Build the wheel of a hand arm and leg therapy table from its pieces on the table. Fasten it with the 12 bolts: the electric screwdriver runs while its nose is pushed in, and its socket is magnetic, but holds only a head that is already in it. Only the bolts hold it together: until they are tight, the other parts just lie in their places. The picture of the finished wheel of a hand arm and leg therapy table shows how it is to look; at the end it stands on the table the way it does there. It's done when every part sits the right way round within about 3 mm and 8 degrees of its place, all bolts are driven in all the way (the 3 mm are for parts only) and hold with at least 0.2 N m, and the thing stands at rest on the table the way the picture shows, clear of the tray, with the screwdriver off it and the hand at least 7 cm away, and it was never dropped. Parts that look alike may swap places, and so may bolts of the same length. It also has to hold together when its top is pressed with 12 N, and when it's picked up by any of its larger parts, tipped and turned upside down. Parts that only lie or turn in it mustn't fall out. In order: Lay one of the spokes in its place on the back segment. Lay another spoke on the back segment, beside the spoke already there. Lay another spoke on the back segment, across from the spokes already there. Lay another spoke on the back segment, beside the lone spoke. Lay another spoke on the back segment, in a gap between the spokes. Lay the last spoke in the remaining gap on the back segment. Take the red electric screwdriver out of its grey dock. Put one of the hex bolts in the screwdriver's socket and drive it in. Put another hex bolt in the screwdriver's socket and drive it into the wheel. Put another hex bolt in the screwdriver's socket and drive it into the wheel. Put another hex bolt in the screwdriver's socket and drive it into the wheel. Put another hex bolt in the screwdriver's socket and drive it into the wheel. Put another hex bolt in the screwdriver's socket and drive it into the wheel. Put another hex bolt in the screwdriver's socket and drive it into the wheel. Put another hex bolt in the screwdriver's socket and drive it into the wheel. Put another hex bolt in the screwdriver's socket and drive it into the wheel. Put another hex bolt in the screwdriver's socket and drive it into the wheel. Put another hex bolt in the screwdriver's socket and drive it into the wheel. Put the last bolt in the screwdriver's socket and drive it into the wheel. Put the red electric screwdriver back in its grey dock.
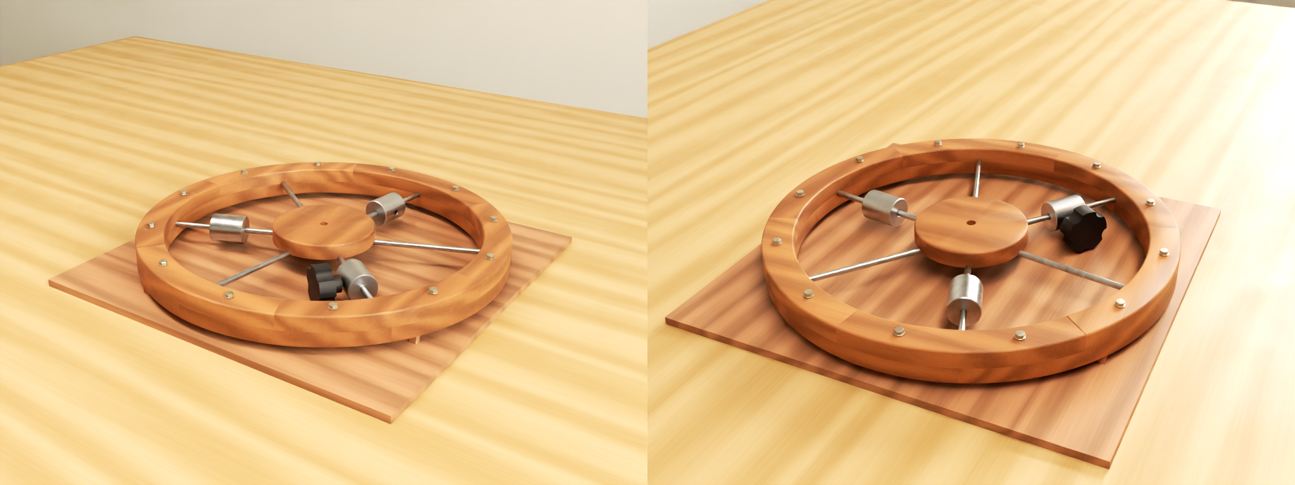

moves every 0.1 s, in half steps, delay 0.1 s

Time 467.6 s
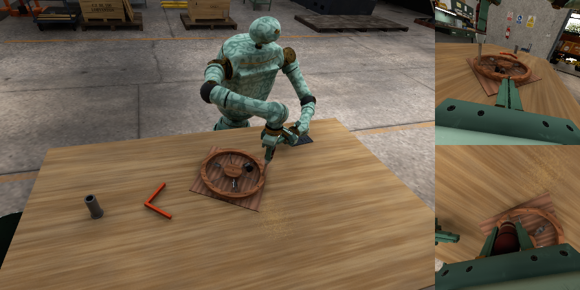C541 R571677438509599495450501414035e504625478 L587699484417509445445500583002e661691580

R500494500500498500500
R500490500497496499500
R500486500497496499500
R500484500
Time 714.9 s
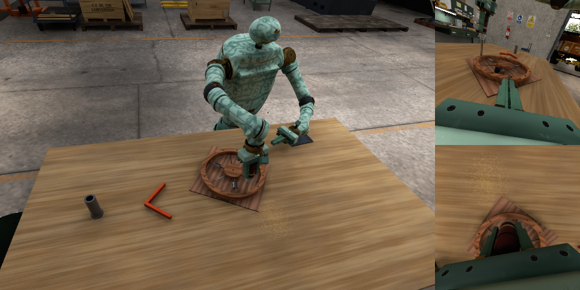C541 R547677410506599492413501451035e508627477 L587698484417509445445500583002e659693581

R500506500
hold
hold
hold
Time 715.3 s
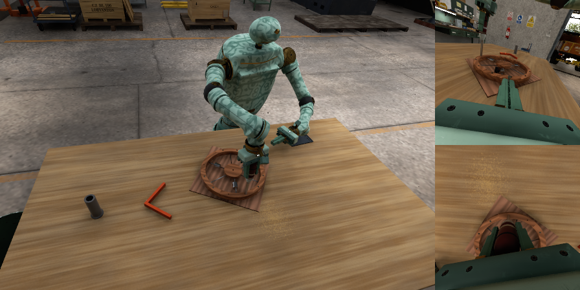C541 R547677410505599491413500451035e508627477 L587698484417509445445500583002e659693581

hold
hold
hold
hold
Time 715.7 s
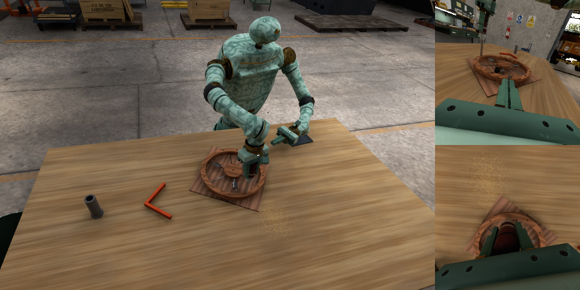C541 R547677410506599491414500450035e508627477 L587698484417509445445500583002e659693581

hold
hold
hold
hold
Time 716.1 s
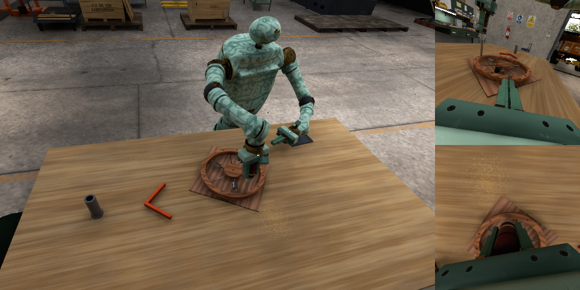C541 R547677410505599491413501451035e508627477 L587698484417509445445500583002e659693581

hold
hold
hold
hold
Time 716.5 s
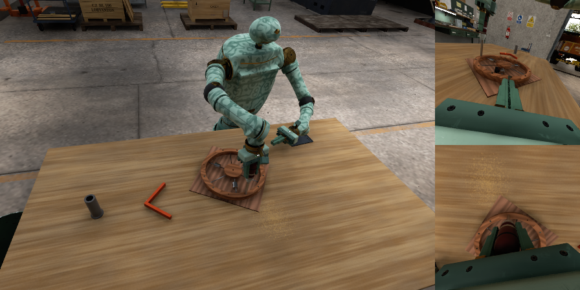C541 R547677410505599491413500451035e508627477 L587698484417509445445500583002e659693581

hold
hold
hold
hold
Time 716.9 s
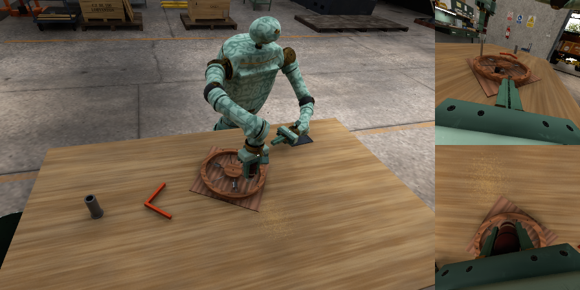C541 R547677410505599491413500451035e508627477 L587698484417509445445500583002e659693581

hold
R499502498500498500500
R497496499500496500500
R497490499500496500500
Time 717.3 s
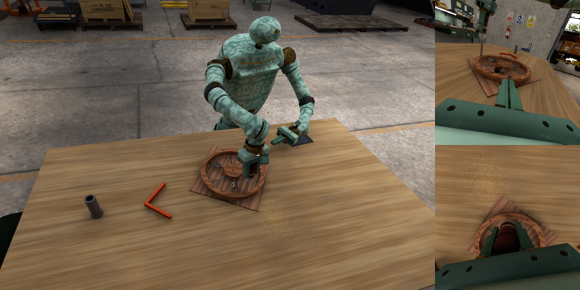C541 R547677410506600492414501450035e508626477 L587698483417509445445500583002e659693581

R497486499498496501500 L498498501
R498484501
hold
hold
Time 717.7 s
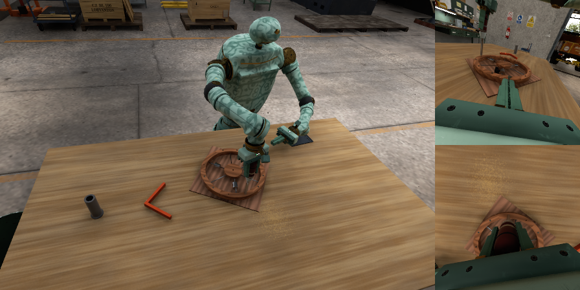C541 R547675410505599491415500448035e508625478 L587698483417509445445500583002e659693581

hold
hold
hold
R502492504
R502484505
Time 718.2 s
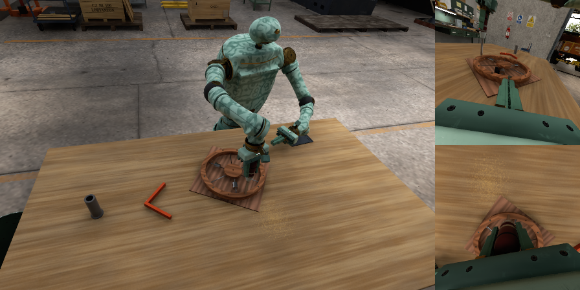C541 R547675410505599491415500448035e508625478 L587698483417509445445500583002e659693581

R506474513
R512464527500502500500
R523462547
R534466566502504499500
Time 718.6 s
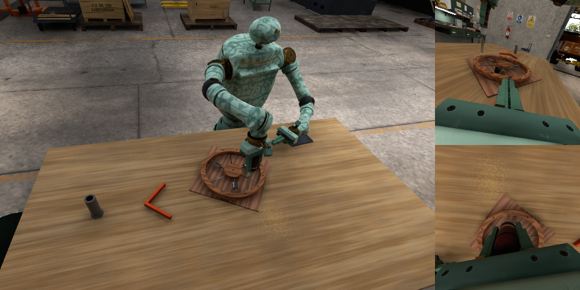C541 R549670414505599491414500449035e506623478 L587698483417509445445500583002e659693581

R545472579502506499500
R548474586502508499500
R547476589502508499500
R544478588502506499500
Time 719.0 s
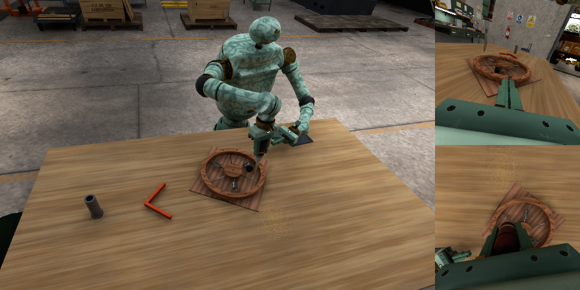C541 R559664431505599491412500453035e499619480 L587698483417509445445500583002e659693581

R541480585502506499500
R543482584500508500500
R546482587500508500500
R550482590502506499500
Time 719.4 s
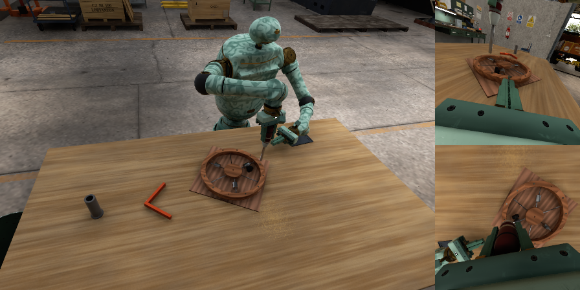C541 R568660449504599490409500458035e498617481 L587698483417509445445500583002e659693581

R549482588502506499500
R549482588502508499500
R547484584500506500500
R543488579500506500500
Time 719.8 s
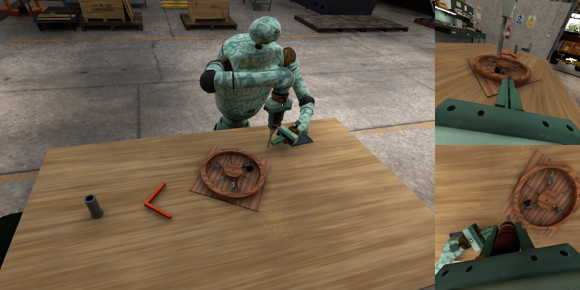C541 R578657468504599490407500463035e504615480 L587698483417509445445500583002e659693581

R538498569
R529508555502502499500
R522512538
R516510521
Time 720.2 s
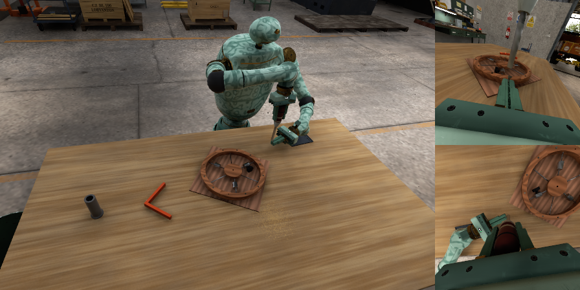C541 R585658481504599490406500465035e511614480 L587698483417509445445500583002e659693581

R509506511
hold
hold
hold
hold
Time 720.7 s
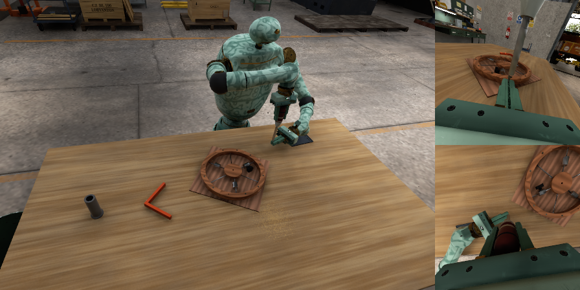C541 R587659483504599490406500465035e514615480 L587698483417509445445500583002e659693581

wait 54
R500498500
R502500499
R500502500
R498504501
R499504503
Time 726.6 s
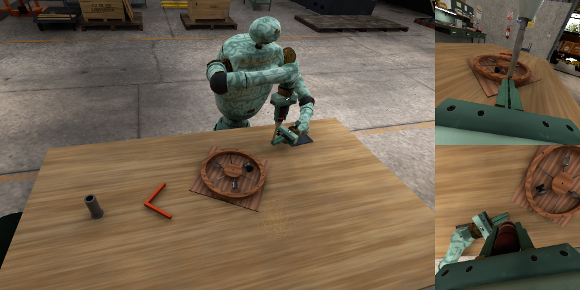C541 R587660483504599490406500465035e514615480 L587698483417509445445500583002e659693581

R501502502500498500500
R501502502500488500500
R501500502500478500500
R501498502500474500500
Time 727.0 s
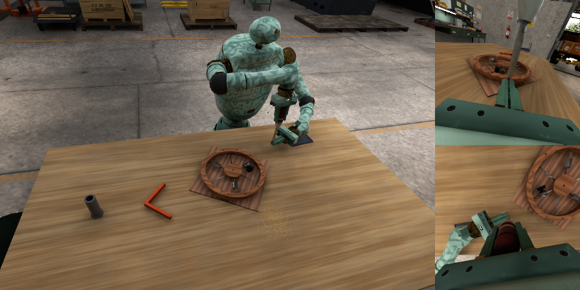C541 R588661483505599491410500457035e514616479 L587698483417509445445500583002e659693581

R502498504500472500500
R502498504500472500500
R499498503500472500500
R498498501500472500500
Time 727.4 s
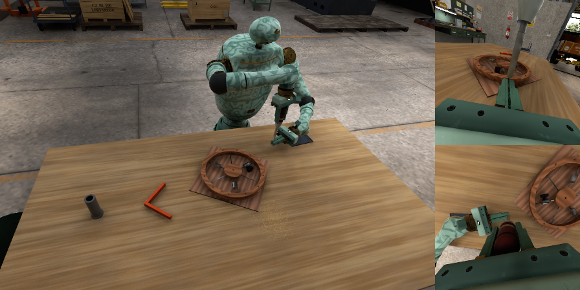C541 R588661483506599492421500439035e513615480 L587698483417509445445500583002e659693581

R496498500500472500500
R497498499500472500500
R498498501500472500500 L501498502
R501498502498472501500
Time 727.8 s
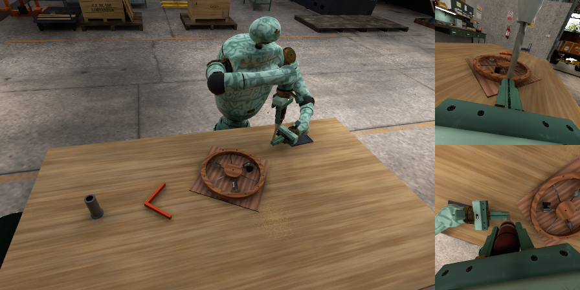C541 R588661483508599494434501425035e511616480 L587698483417509445445500583001e659693581

R502500504498472501500
R501498502499472503500
R499498503500472500500
R499498503500472500500
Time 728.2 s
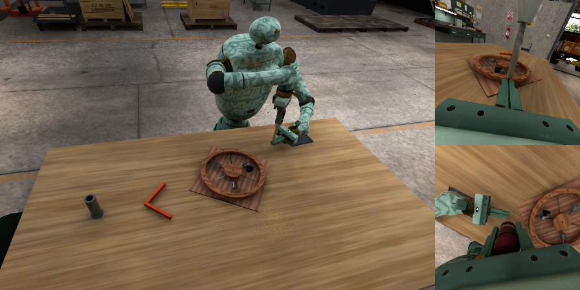C541 R588661483509599496451501413035e511615480 L587698483417509445445500583001e659693581

R499500503498472501500
R499498503498472501500
R499498503500472500500
R498498501500472500500
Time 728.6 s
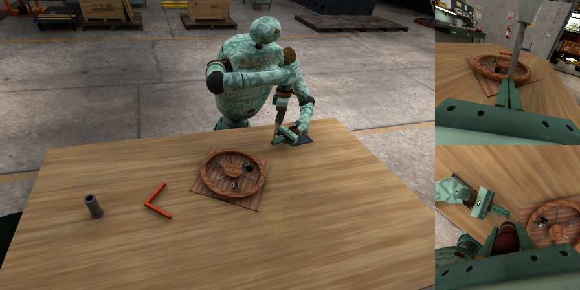C541 R588661483511599497471500404035e510615480 L587698483417509445445500583001e659693581

R501500502500472500500
R501498502498472501500
R499498503498472501500
R498498501500472500500
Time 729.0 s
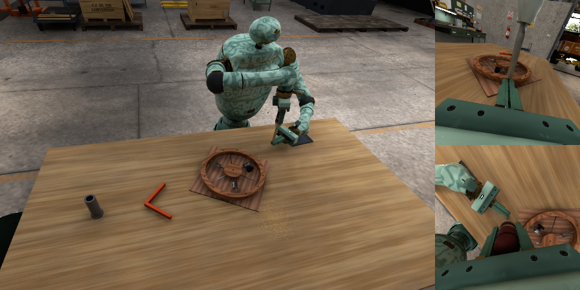C541 R588661483511599499492500400035e510615480 L587698483417509445445500583001e659693581

R498500501500472500500
R499500503498476501500
R501498502498482501500
R501498502500490500500
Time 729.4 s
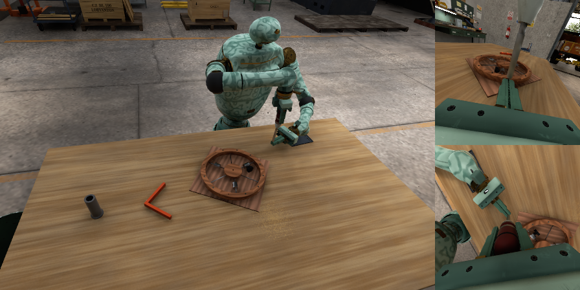C541 R588661484511599502512500401035e510615480 L587698483417509445445500583001e659693581

hold
hold
R498498501
hold
L498498501498500501500
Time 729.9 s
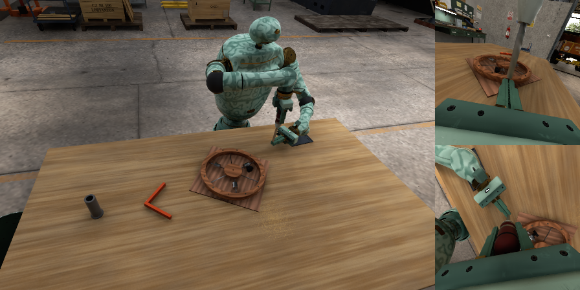C541 R588661484511599502514501401035e510614480 L587698483417509445445500583001e659693581

hold
hold
hold
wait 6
L501498502500500500514
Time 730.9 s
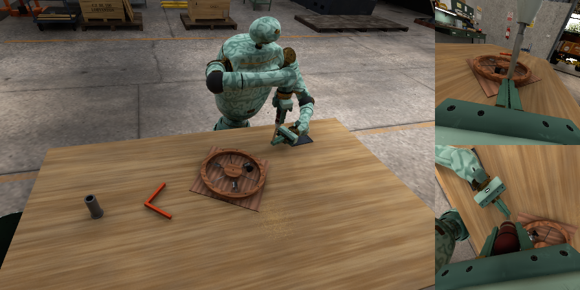C541 R588661483511599502514501401035e510615480 L587698483417509445445500583001e659693581

L501498502500500500509
hold
hold
R498496501 L502500504
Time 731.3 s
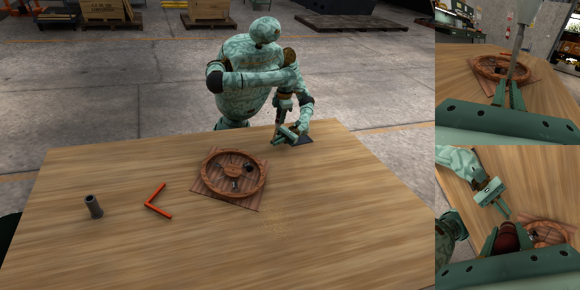C541 R588662483511599502514501401035e510615480 L587698483417509445445500583010e659693581

R497494499 L510502508498500496500
R488492488500502500500 L523502516497502488500
R476492471500506500500 L534504522494506476500
R461494452500514500500 L541508527492508462500
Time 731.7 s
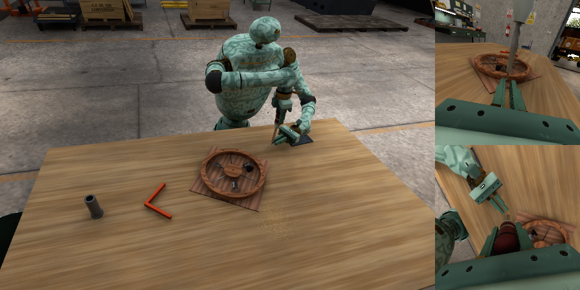C541 R585661480511599502512501401035e507614480 L592699486417515446446507584010e664690583

R446498434498524501500 L546510529488512449500
R437502425498534501500 L551510530484514441500
R432504423500540500500 L554510528486518440500
R430504420500544500500 L557510529488522440505
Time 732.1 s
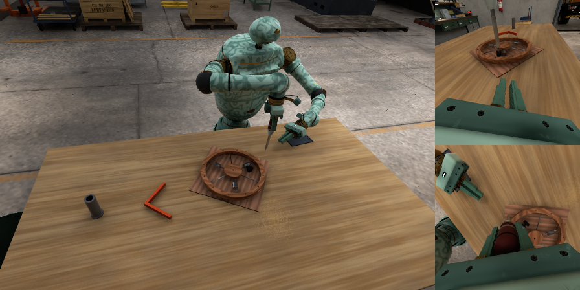C541 R573662464511599499489501401035e497616481 L603701493424543451464535586010e677676584

R430504418500544500500 L557510529489526441500
R428504419498544501500 L559510533491528442500
R429504422498544501500 L557510533494530443500
R430504424500544500500 L557508533497534444500
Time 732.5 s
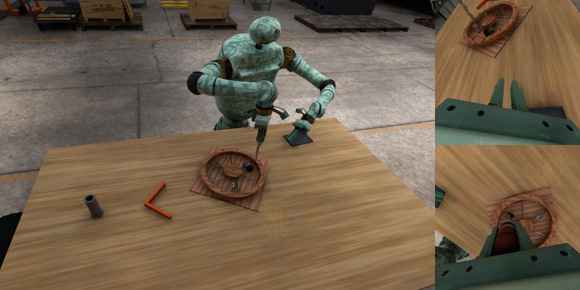C541 R558663446510599496457501410035e489619483 L615704499440570460500550587015e685661583

R427504421500546500500 L560506536499538445500
R429504420498546501500 L560506536501540449503
R431502417498546501500 L560506536503542448500
R435504420498542501500 L558504535508544450500
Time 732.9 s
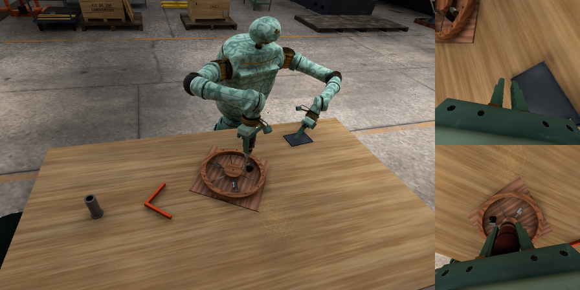C541 R544664431509599494432501427035e486620483 L627705506459587472538544582015e687651582

R436508422498540501500 L557502533512546453500
R443510433498532501500 L555500534515548456495
R455514446498522501500 L558500535518548457500
R469514461498514501500 L557504533519546459500
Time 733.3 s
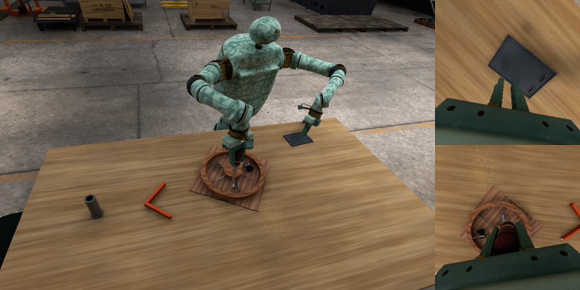C541 R531667415506599492415501447035e490621481 L640706513485598490574518564012e687639579

R484512479 L553510529519542465500
R493506490 L544518524515536471500
L530524517511524480500
L516526510508514488500
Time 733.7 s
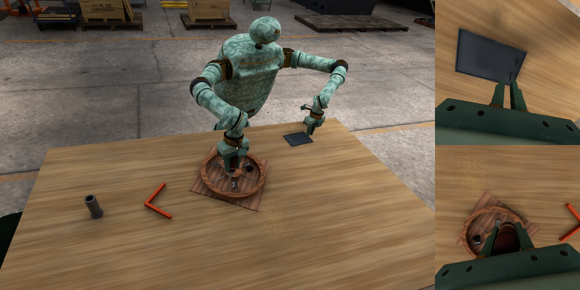C541 R528670410506599491413501451035e493623480 L651710519509600503591490539013e684631574

L504524505
L499518503
hold
hold
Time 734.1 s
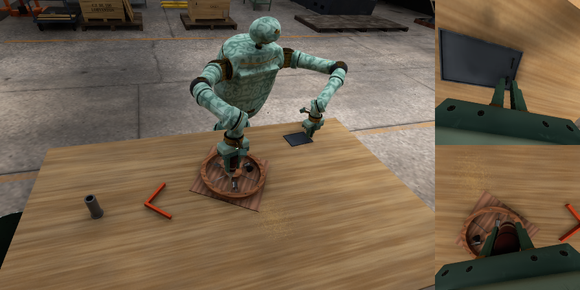C541 R528670410506599491413501451035e493623480 L652714519511599505592488537013e683633572

hold
hold
hold
hold
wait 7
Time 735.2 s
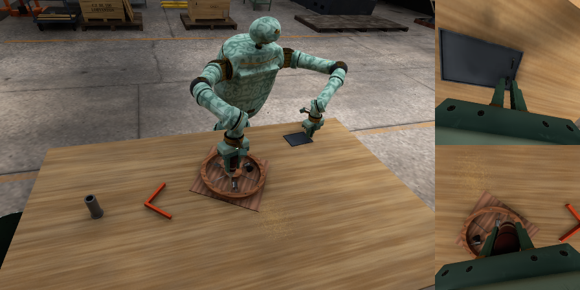C541 R528670410506599491413501451035e493623480 L652714519511599505592488537013e683633572

hold
hold
hold
hold
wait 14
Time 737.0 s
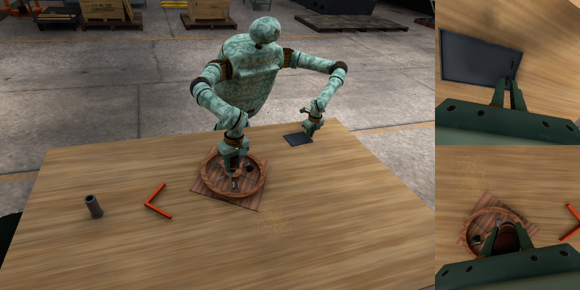C541 R528670410506599491413501451035e493623480 L652714519511599505592488537013e683633572

hold
hold
hold
hold
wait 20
